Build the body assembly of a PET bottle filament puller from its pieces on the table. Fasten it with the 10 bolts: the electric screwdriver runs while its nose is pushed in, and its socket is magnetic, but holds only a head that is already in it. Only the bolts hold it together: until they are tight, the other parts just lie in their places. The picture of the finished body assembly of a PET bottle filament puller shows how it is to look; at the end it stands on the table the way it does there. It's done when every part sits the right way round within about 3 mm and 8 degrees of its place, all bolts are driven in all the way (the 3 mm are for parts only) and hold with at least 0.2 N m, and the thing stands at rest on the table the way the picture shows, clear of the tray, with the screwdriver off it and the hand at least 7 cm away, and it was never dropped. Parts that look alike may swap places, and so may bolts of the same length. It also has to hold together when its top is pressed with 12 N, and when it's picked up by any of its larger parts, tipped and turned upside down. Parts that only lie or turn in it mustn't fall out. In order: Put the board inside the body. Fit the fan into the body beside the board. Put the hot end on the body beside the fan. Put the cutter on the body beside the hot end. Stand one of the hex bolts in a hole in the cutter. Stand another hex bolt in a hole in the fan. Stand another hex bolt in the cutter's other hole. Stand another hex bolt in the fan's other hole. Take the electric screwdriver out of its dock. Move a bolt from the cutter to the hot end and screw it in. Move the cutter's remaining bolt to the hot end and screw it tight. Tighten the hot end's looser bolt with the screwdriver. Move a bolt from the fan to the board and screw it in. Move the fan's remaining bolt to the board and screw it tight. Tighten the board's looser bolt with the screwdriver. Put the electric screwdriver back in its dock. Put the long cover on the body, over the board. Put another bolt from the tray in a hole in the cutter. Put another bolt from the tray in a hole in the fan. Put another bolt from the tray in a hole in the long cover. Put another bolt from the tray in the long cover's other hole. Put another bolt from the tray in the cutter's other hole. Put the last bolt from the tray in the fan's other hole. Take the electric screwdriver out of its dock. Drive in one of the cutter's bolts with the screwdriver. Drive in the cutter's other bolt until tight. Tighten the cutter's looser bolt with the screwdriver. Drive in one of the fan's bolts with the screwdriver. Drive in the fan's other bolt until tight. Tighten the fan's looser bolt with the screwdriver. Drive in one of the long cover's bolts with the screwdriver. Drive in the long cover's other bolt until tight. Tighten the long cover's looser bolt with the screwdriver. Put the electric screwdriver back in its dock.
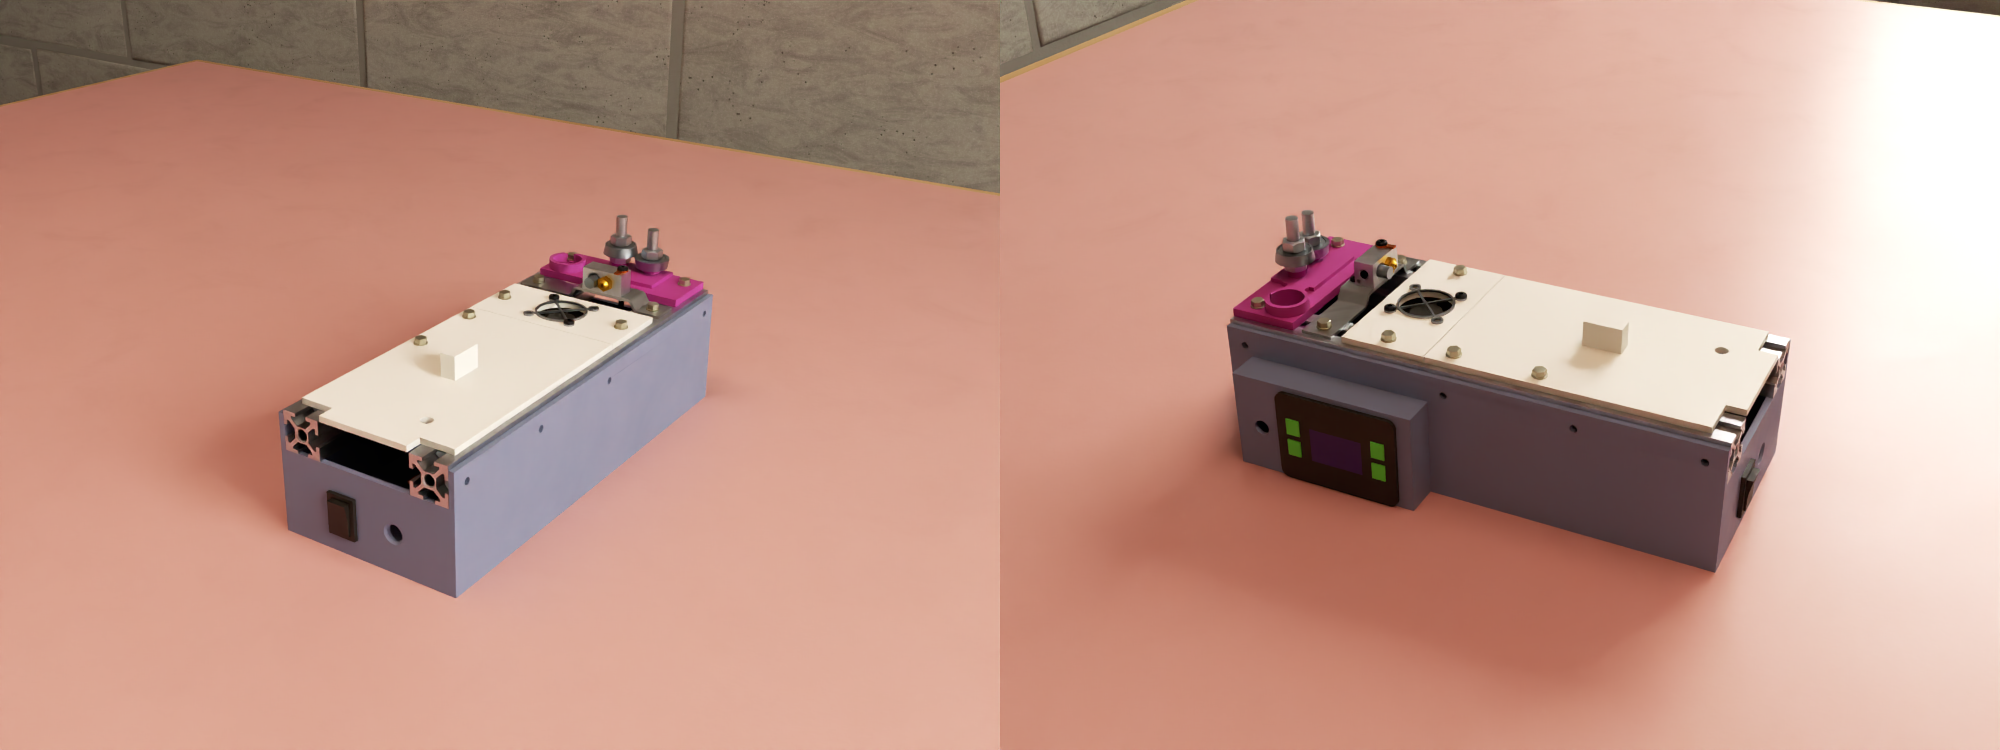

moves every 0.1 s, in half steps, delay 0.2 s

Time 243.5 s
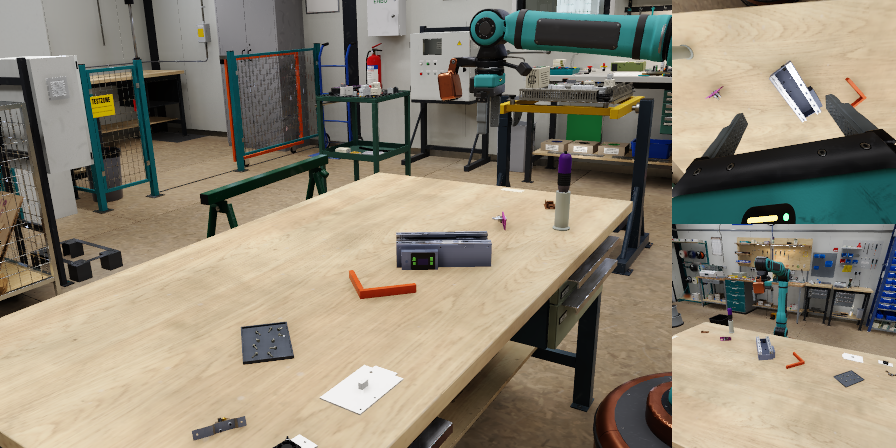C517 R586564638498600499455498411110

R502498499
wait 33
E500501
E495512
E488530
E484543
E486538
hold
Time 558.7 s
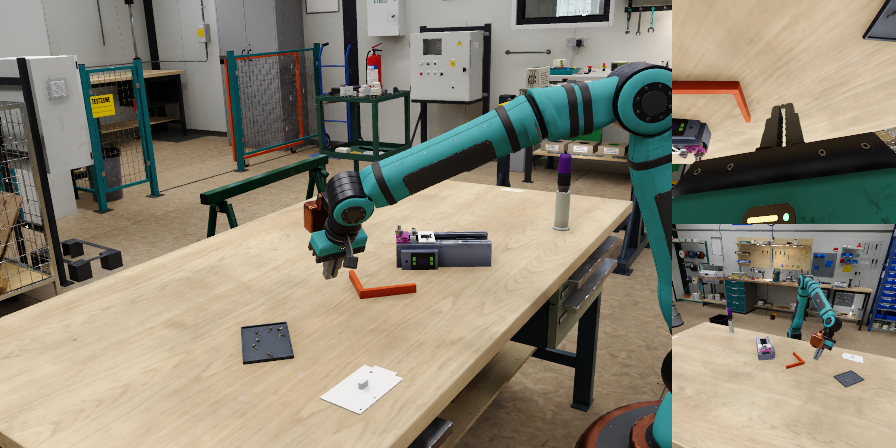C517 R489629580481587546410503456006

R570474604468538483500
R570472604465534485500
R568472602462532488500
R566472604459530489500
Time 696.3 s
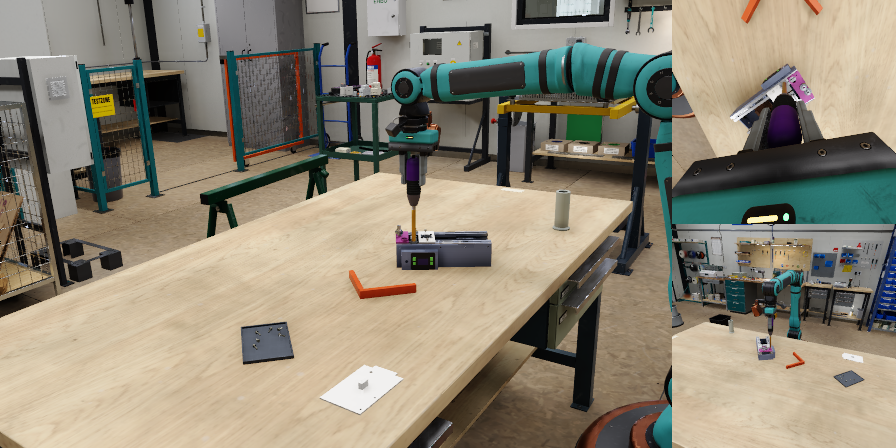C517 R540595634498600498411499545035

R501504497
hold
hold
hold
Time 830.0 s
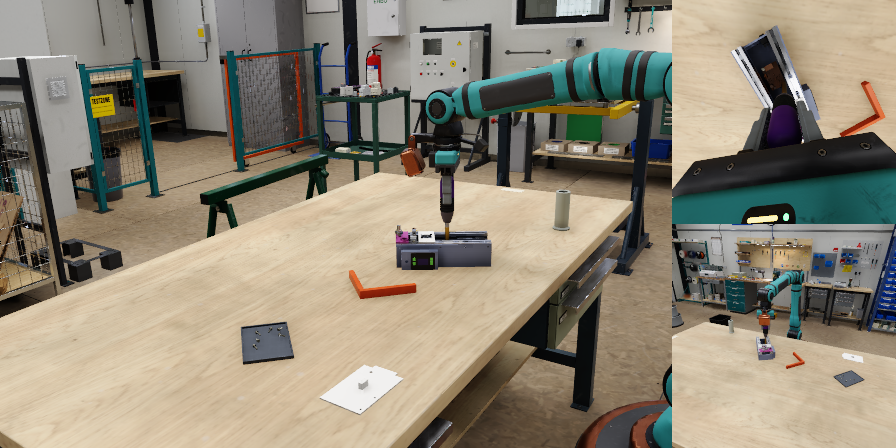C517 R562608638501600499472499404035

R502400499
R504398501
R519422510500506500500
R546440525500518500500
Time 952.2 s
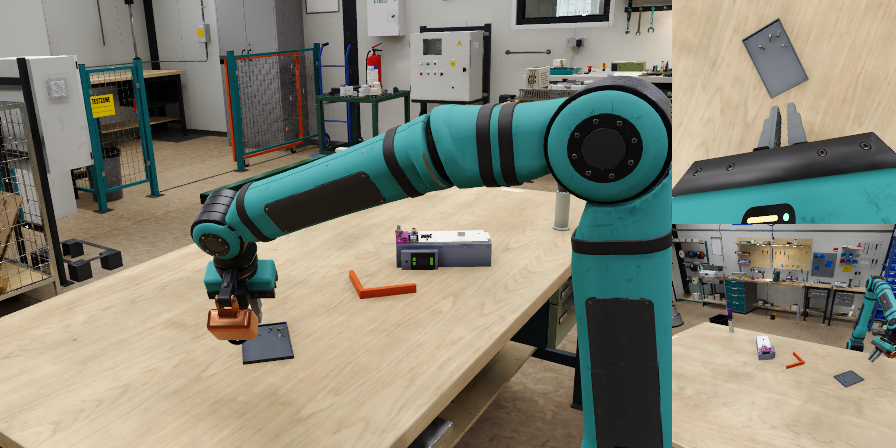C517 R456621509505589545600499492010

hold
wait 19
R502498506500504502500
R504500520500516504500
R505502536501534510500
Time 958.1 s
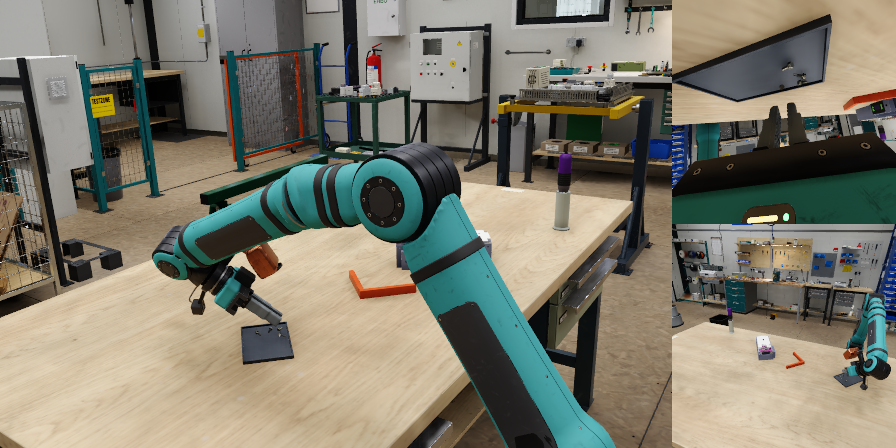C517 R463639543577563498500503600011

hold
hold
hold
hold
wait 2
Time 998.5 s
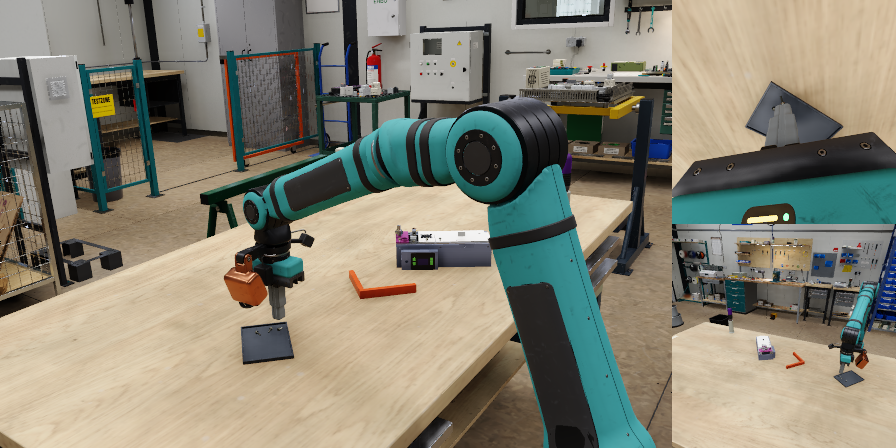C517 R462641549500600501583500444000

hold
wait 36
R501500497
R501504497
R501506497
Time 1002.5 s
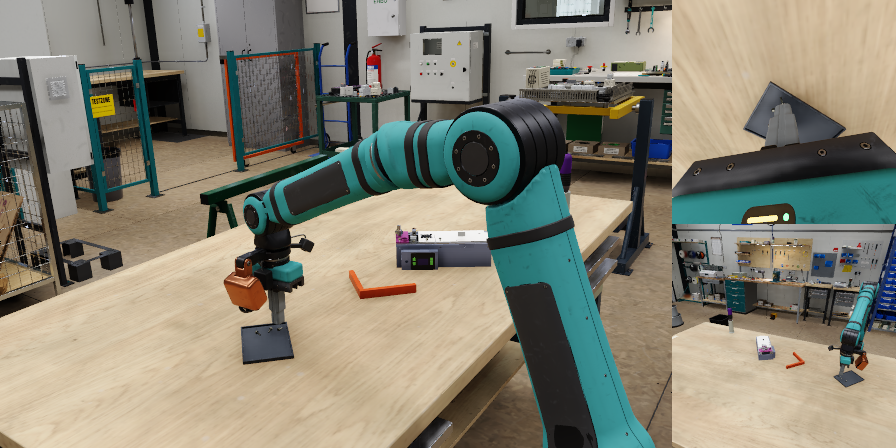C517 R462642549500600500583500444000

R502508499
R503508498
R503506498
R501504497
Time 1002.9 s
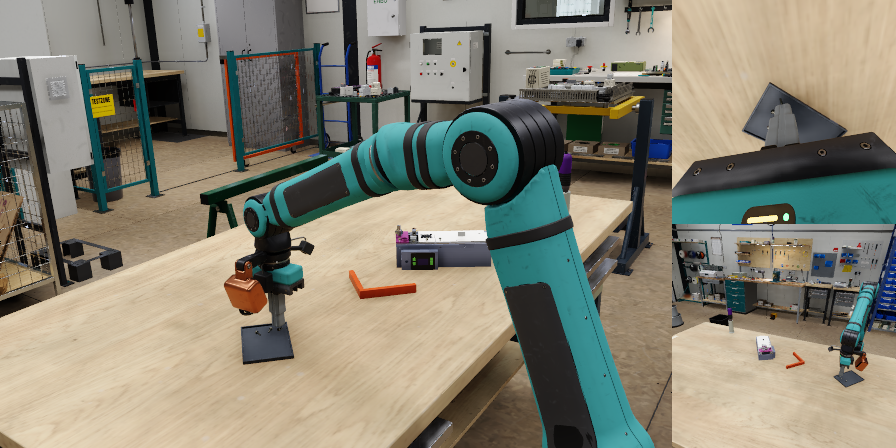C517 R462644548500600500583500444000

R501502497
R501502497
R501502497
R501502497
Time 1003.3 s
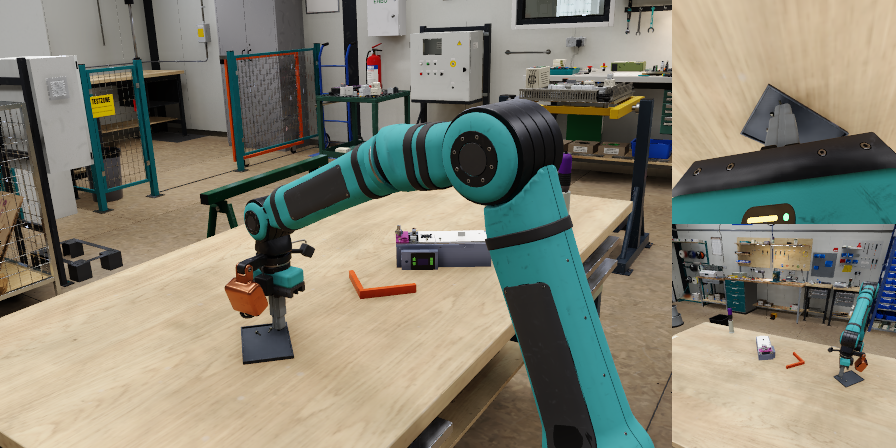C517 R462645548500600500583500444000

R501502497
R501498497
hold
hold
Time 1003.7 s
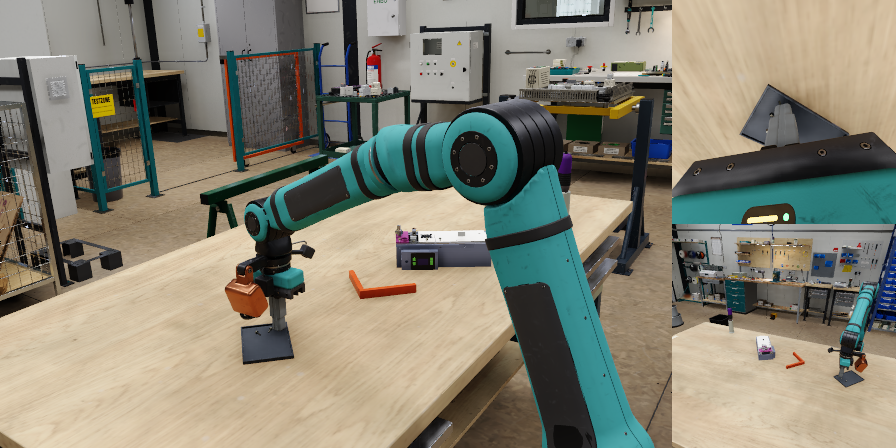C517 R462645548500600500583500444000

hold
hold
hold
hold
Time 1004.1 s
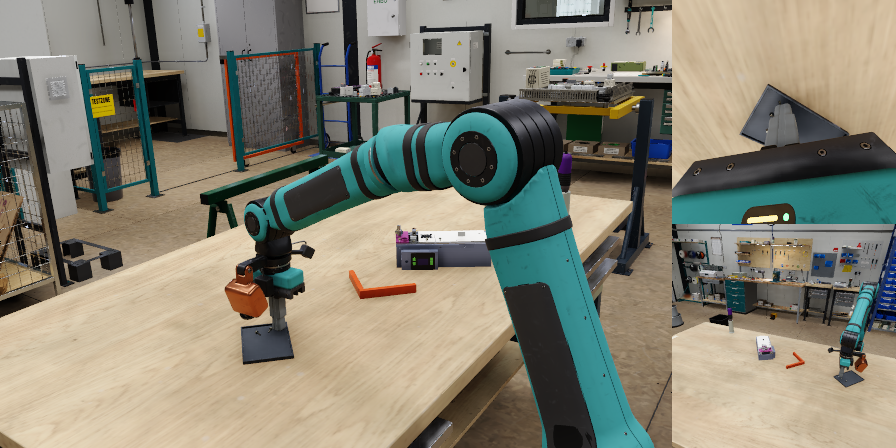C517 R462645548500600500583500444000

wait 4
R499498496
R498500494
R495500489
R494500487
R493500486
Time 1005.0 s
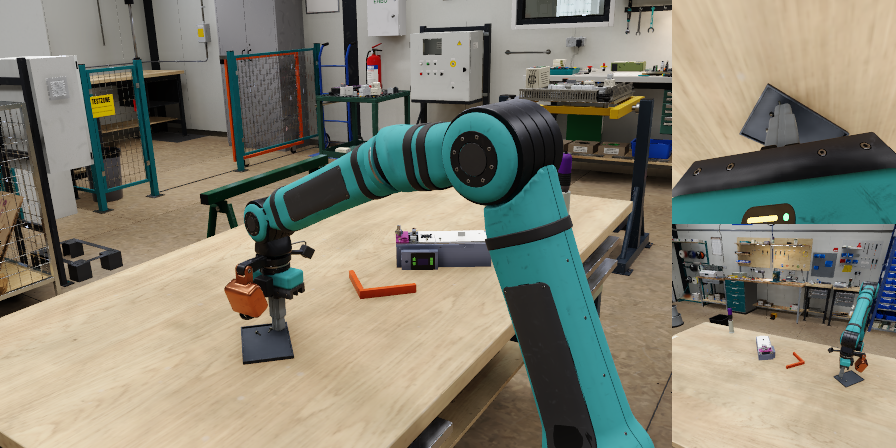C517 R462645548500600500583500444000

R493500486
R493500486
R491500484
R491500484
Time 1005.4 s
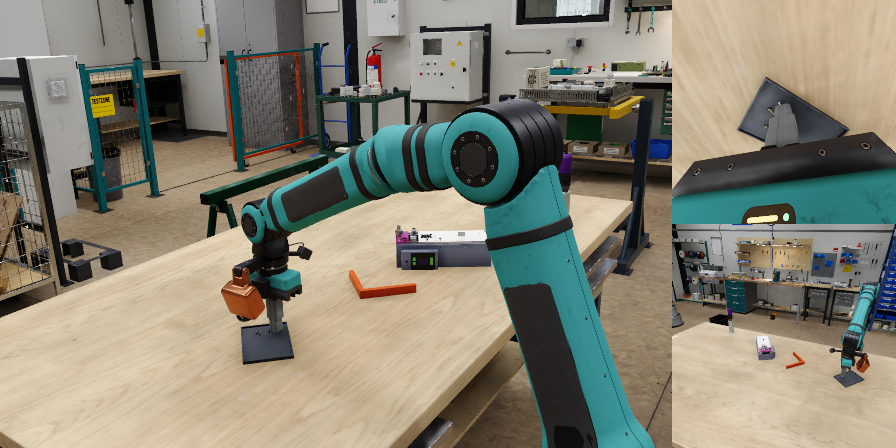C517 R461645546500600500583500444000

R491500484
R493500486
R493498486
R496492491
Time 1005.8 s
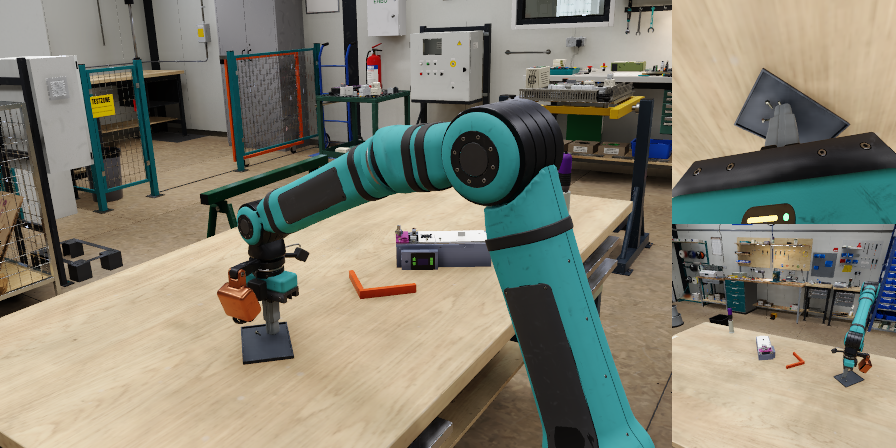C517 R459645544500600500583500444000

R498484494
hold
hold
hold
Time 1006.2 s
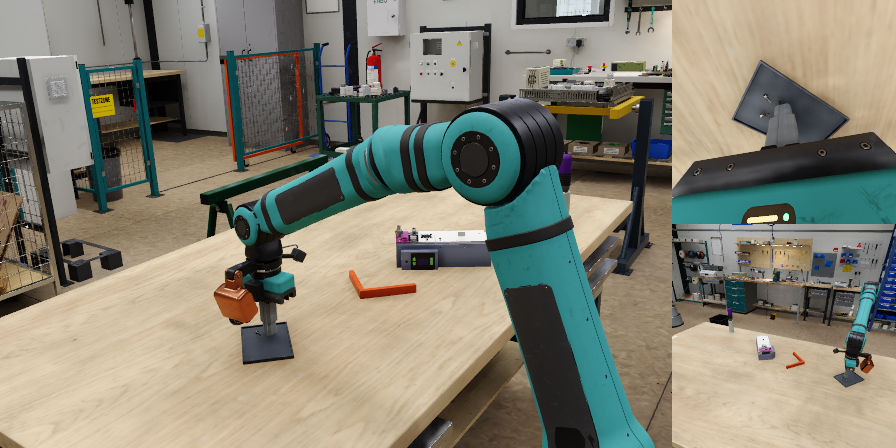C517 R458645542500600500583500444000

hold
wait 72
R499488498500504500500
R499470498500514500500
R496458501500532500514
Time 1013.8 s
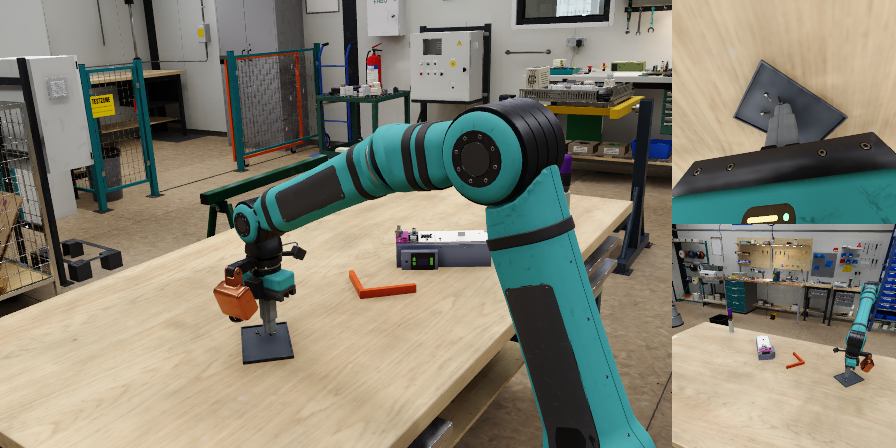C517 R458644542500600500583500444000

R493458500500556500506
R490468503500576500507
R489480503501588501500
R488486506502594501505
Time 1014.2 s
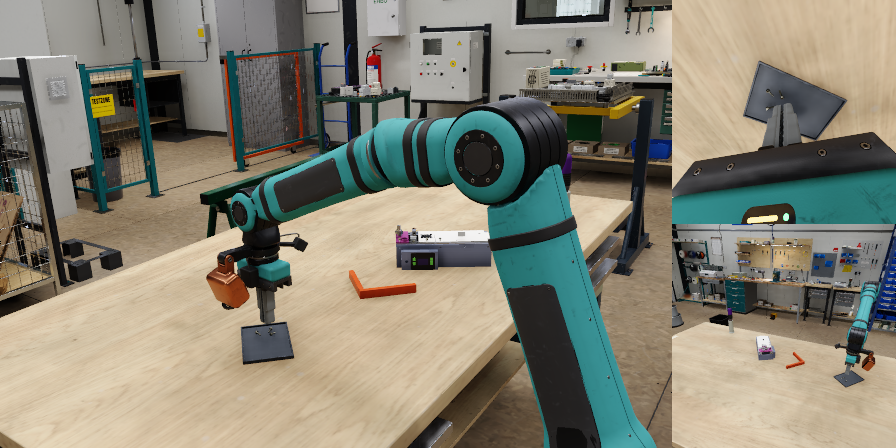C517 R457638543500600500568500427002

R487490506502596501500
R485492505502596501503
R484492504502596501500
R486492502502596500500
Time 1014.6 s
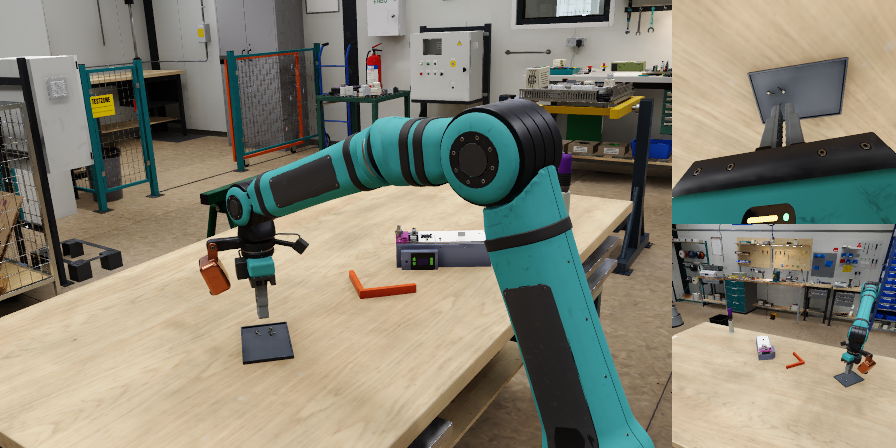C517 R455636544500600499518499402009

R488494504502596500500
R491502504502592500500
R491514503503584501500
R492528502503566501506
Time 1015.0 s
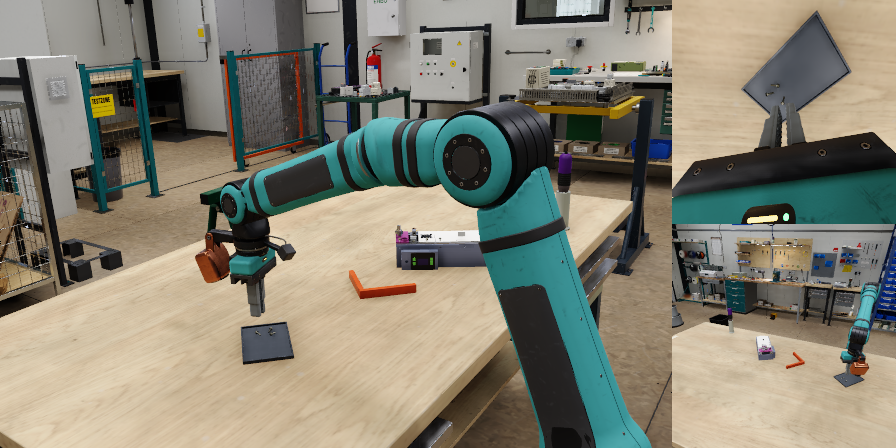C517 R452635545500600499461499408008

R494540499501542502500
R497540497
R500524497500506500497
hold
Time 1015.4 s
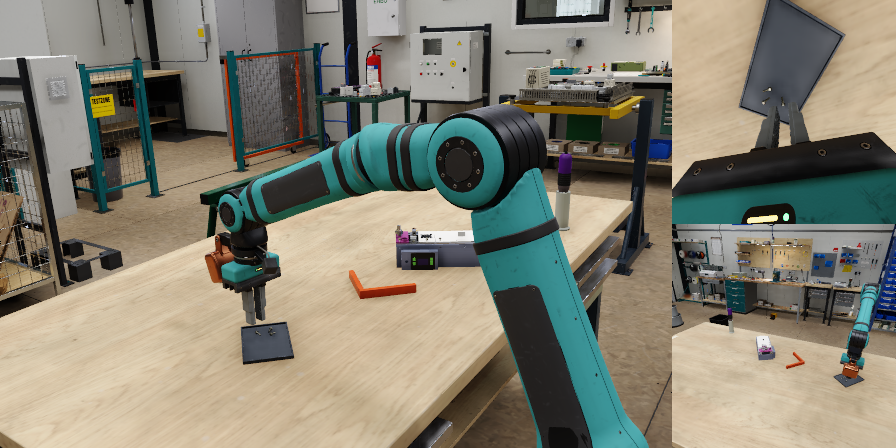C517 R451641546499600500430499428014

R501498499
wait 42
R500504500500502500500
R499514501503506500500
R497520503
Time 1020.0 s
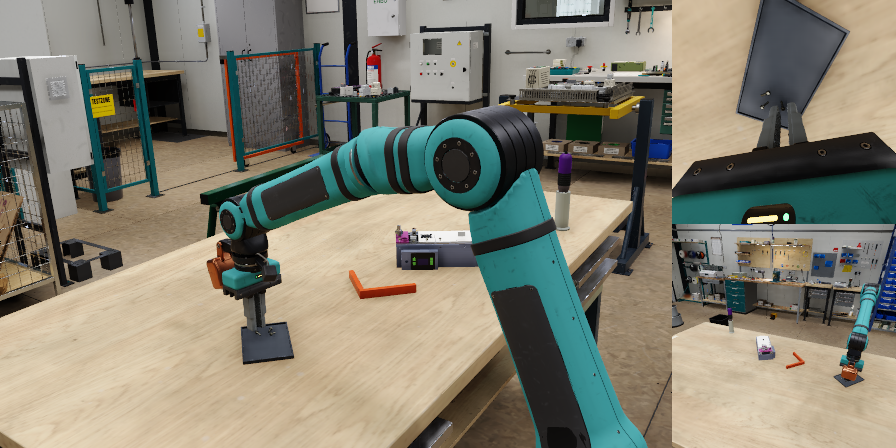C517 R451643546500600500430499429011

R499520501
R501512499500502500500
hold
R501500499
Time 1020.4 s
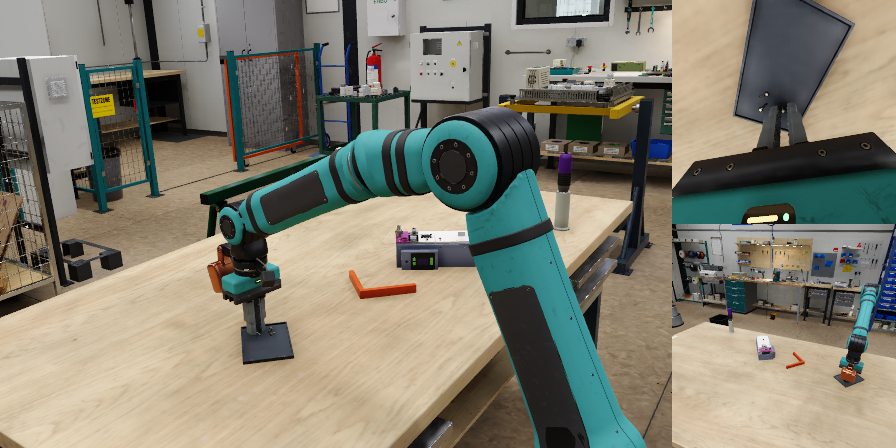C517 R450646546500600501428500431011

R501498499500500500496
hold
R501498499500500500497
hold
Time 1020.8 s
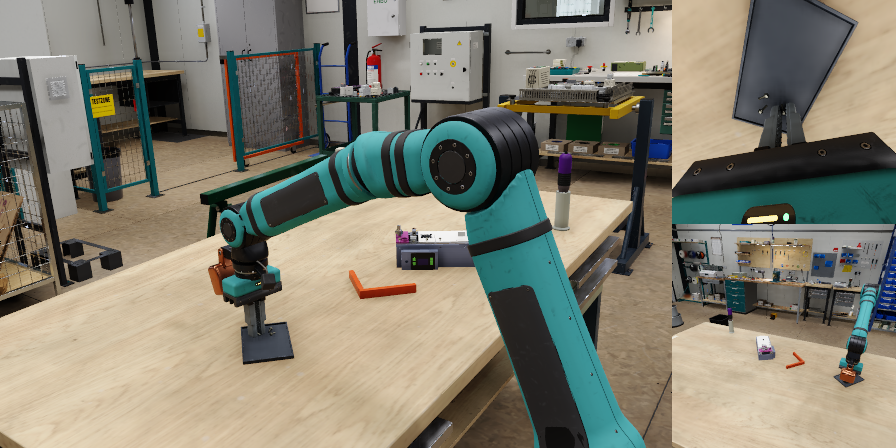C517 R450647546500600500427500431007

hold
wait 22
R500484497500502500500
R501462496500504500500
R501448493501520501500
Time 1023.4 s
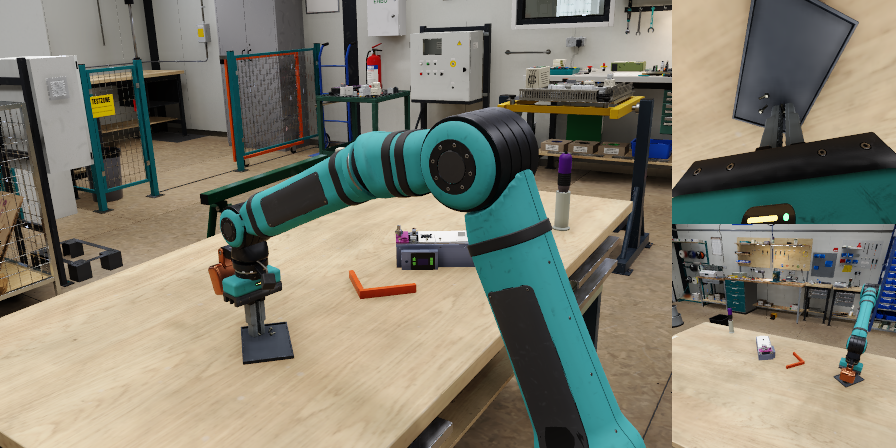C517 R451647546500600500427500431006

R502446486501540501500
R503460479502564501500
R502472471502580501500
R504484467503590499500
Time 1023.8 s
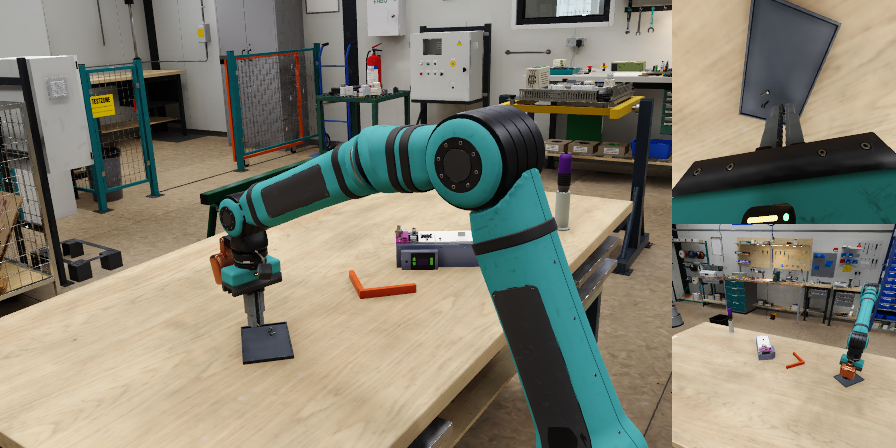C517 R451641545499600500421500439006

R502492466503596499500
R503502468502590501500
R504514472500582500500
R504528478500560500500
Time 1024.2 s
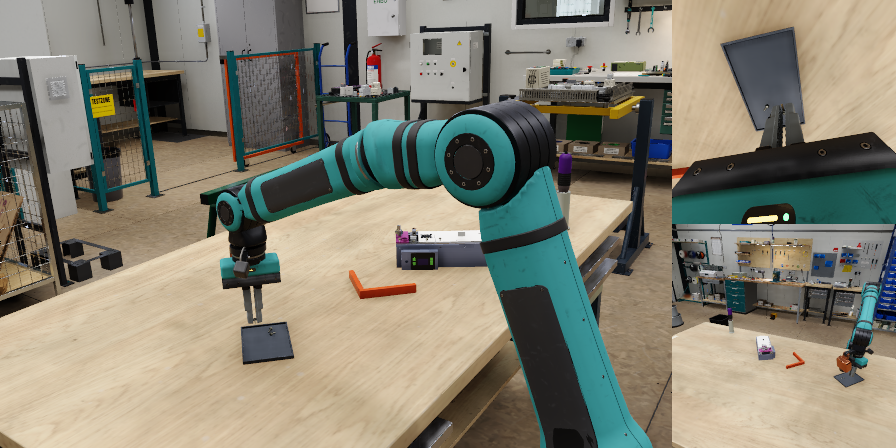C517 R451637541500600501401500486006

R502540486500536500500
R500538492500516500500
R501524496
hold
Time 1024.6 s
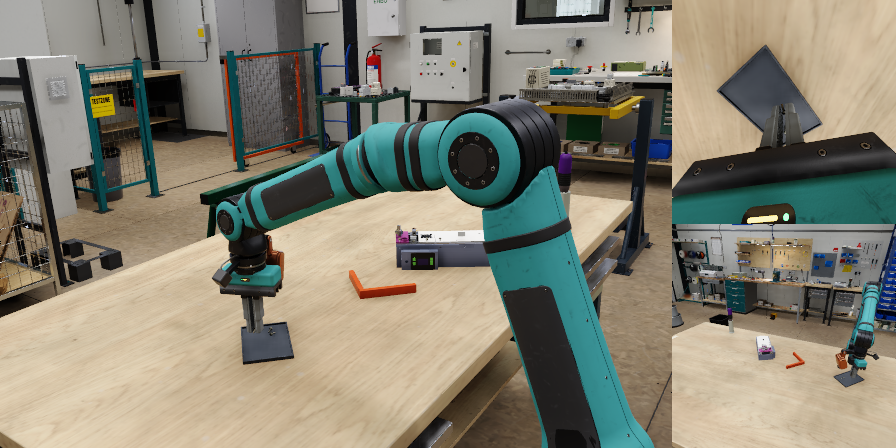C517 R451642537500600500403500526006

hold
hold
hold
hold
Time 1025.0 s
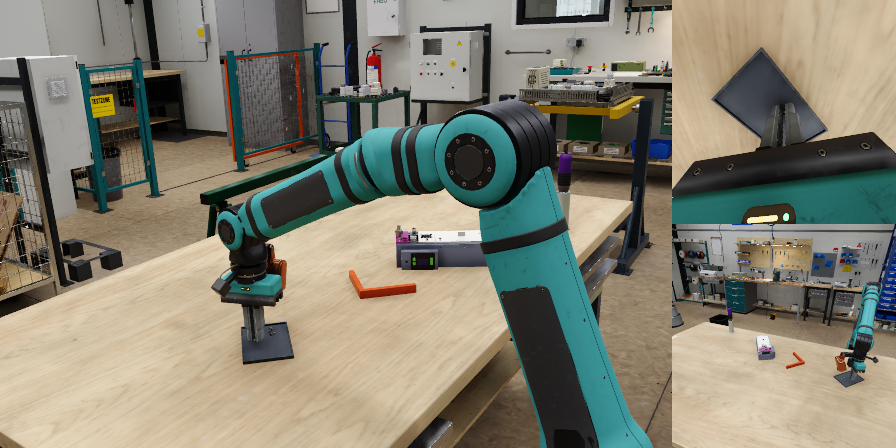C517 R451645537500600500404500528006

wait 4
R499500498
R500502500
R500504500
R500504500
R501502498
R501502498
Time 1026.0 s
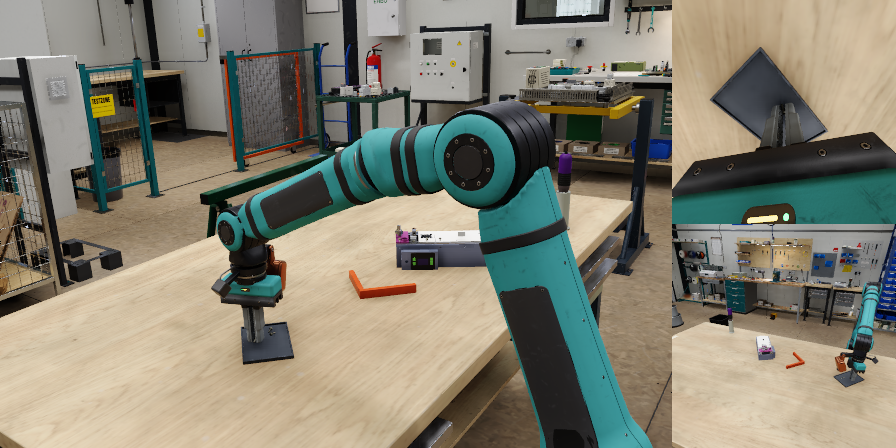C517 R451646537500600500404500528006

R501502496
R499502498
R499504498
R499504498
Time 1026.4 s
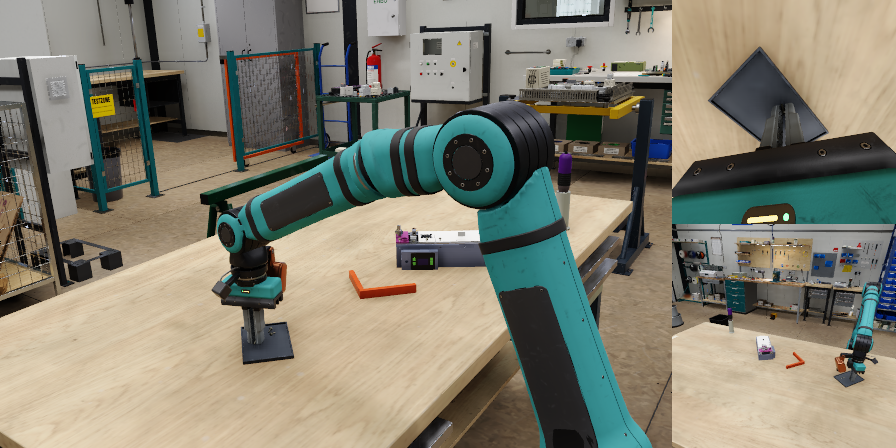C517 R451647537500600500404500528006

R501504498
R501498498
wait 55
R499498498500500500508
hold
hold
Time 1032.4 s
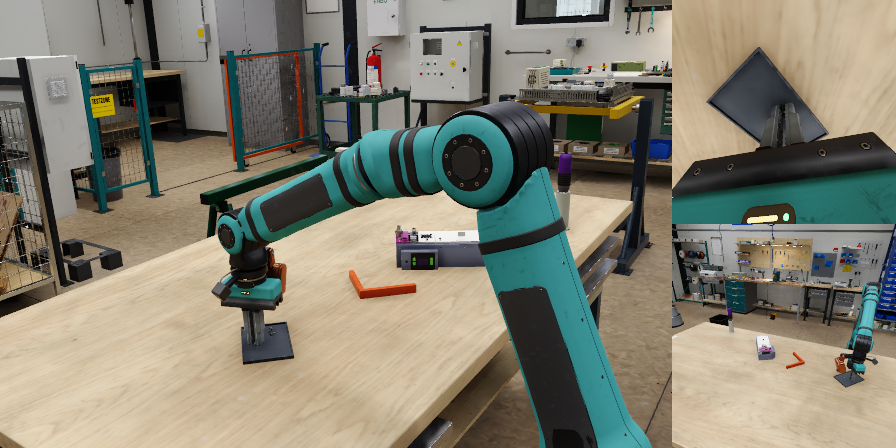C517 R451647537500600500404500528006

R501498498
R501488498
R503470495502502499500
R505456496505502496500
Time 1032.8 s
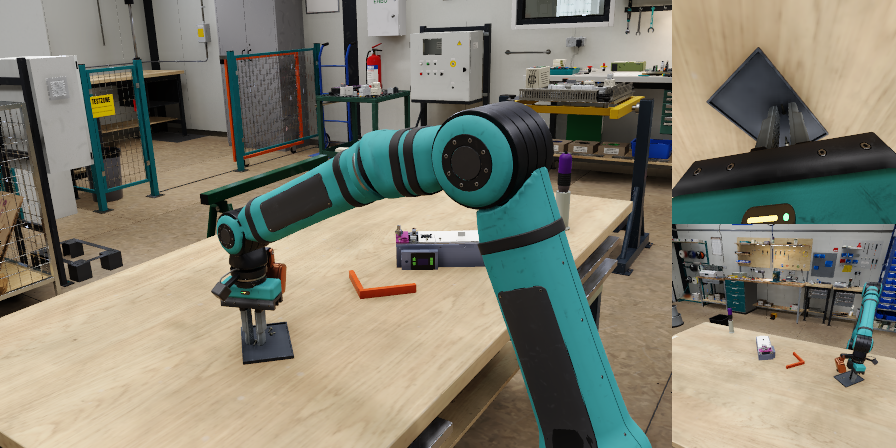C517 R451647537500600500404500528014

R510456499511506488500
R514466506520510477500
R520476511530514468500
R520478515539518466500
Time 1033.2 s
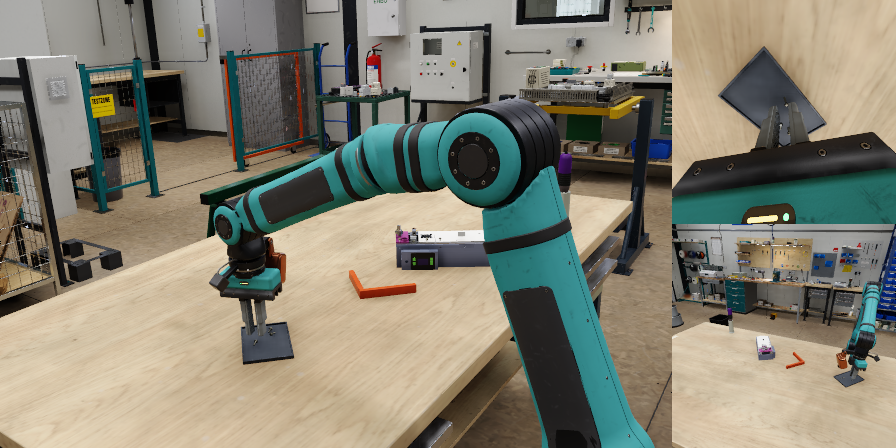C517 R452641537504600504405503530014

R517476517545518467500
R516476519548518470503
R518484521551516473500
R521492521556514477496
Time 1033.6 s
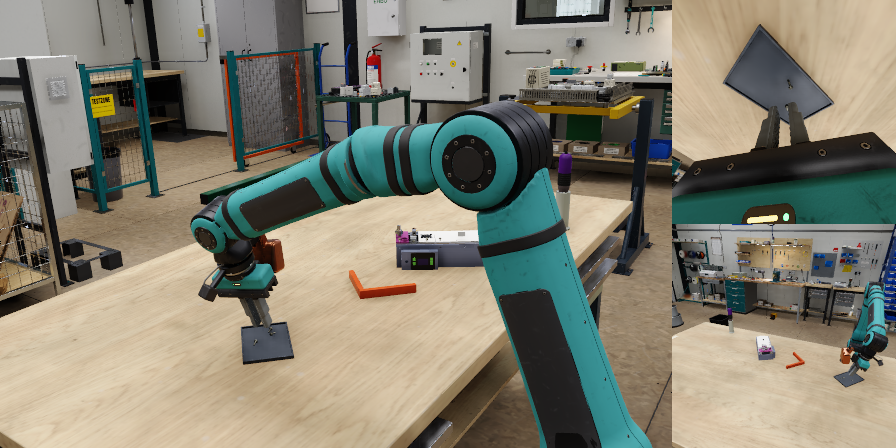C517 R455638540525594524410513542014

R519496519559510482500
R515498517557506487500
R507504515553502491500
R501516509542498495500
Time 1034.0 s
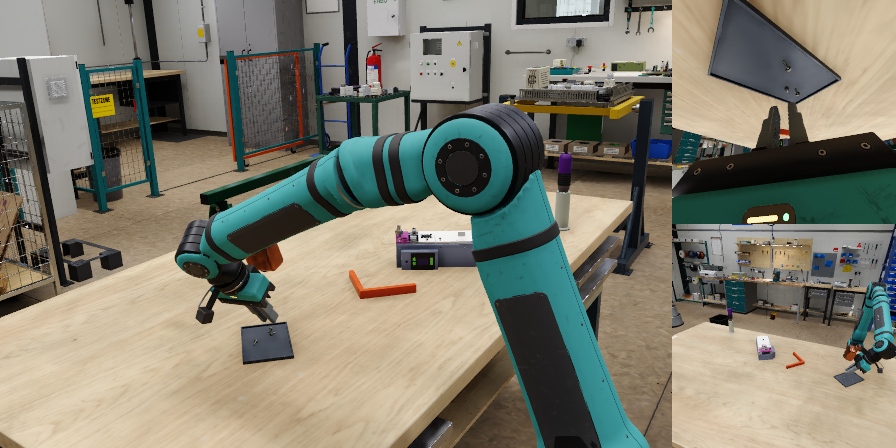C517 R459637543540578549416510553013

R501528504526498495500
R500530500
R502520499
hold
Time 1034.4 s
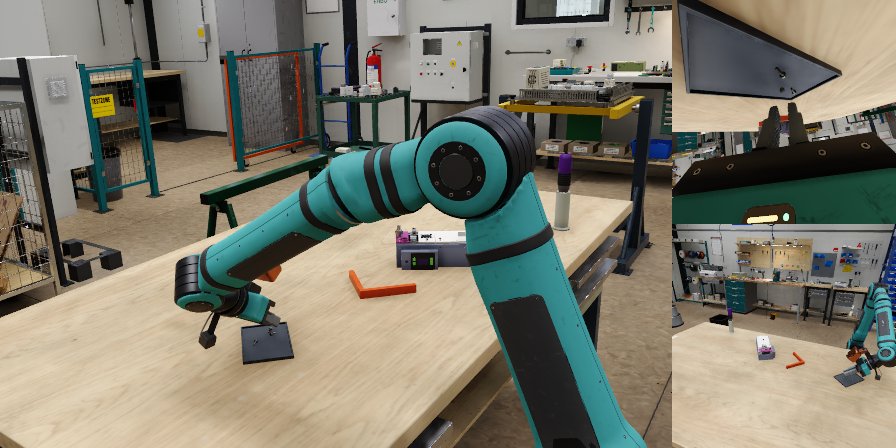C517 R459640545542563565416501554013

hold
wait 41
R499500498
R497506499501502502500
R494514499501504502500
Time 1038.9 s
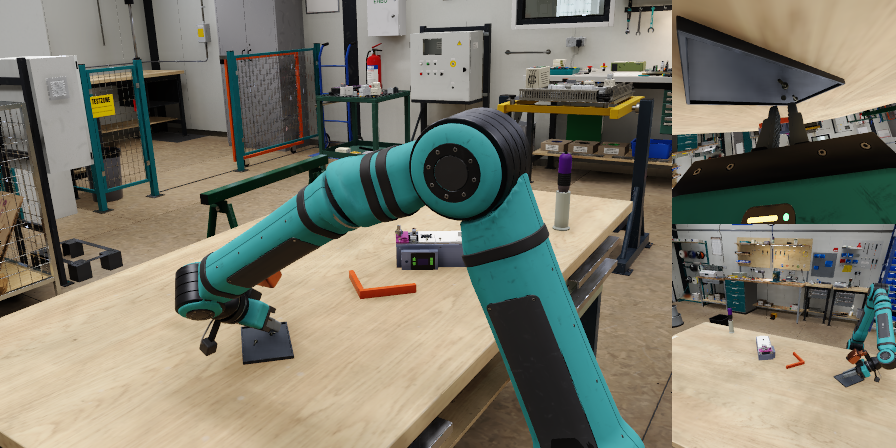C517 R459642545543563565416501554013

R496516501
R497514499
R500506500
R502502499
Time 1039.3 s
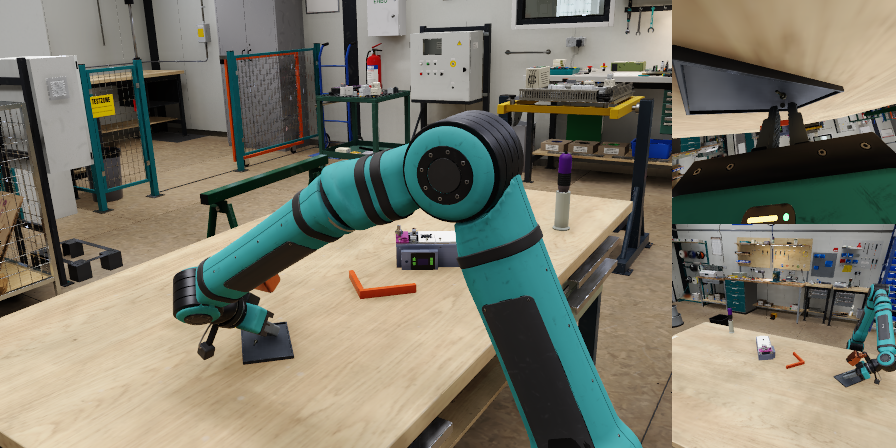C517 R458645545543563565417500556013

R502502499498500501487
hold
hold
hold
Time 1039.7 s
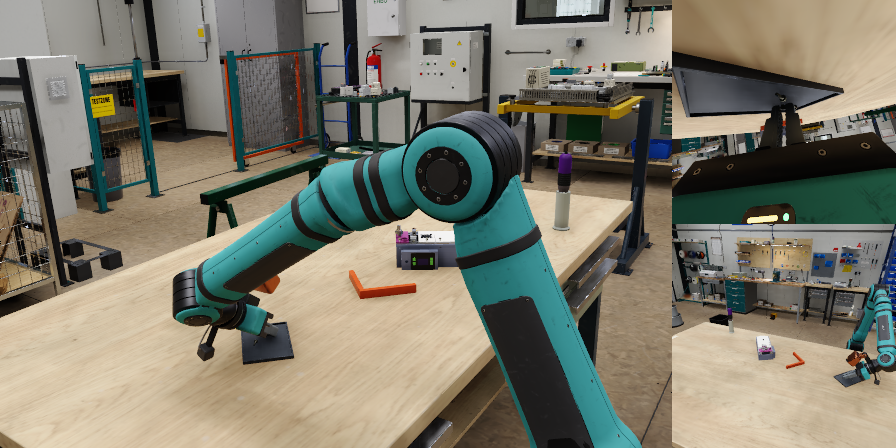C517 R458645545544563565417500556006

R502502499500500500500
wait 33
R503498501
R505480504497498499500
R511462509491494494500
R530450523479484483500
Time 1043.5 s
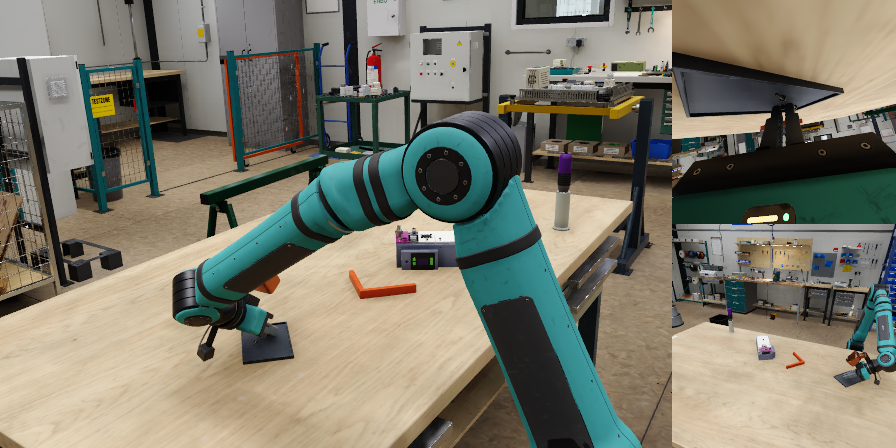C517 R458645545544562565417500556006

R551454538465472473500
R570466553455460465500
R580472558449454462500
R585478560447448461500
